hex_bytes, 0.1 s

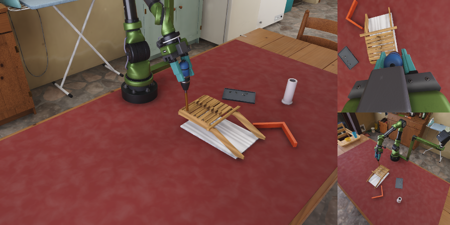R 63 527 972, 38 87 -32, -70 4 -72, 40. Camera 771, 0 58 82, 100 -1 0

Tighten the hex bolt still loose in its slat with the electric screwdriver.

80F7F38077EB7ED7F5ACF
